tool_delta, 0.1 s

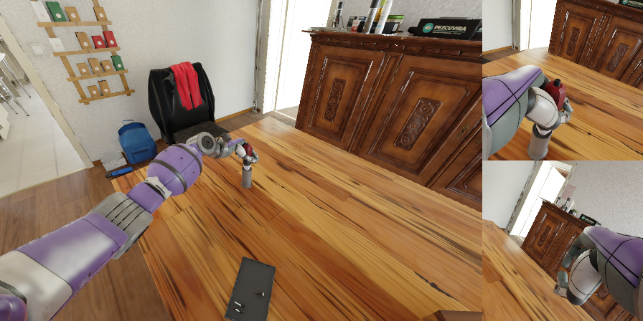R 484 265 219, 6 85 52, 30 -52 80, 1, tips 18 35 107, 18 59 108, 6 43 74, -10 40 66. L 49 431 558, 73 67 -10, -17 4 -98, 0, tips 16 -41 123, 23 -49 125, 5 -43 120, -10 -44 55. Base. Head 20 38. Camera 567, 0 62 79, 100 0 0

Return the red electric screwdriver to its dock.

R499500500500500500501t500500500i501500500m500500500r500500500 L501499503499500499500t498474488i497509496m498517484r500501501 B500500500
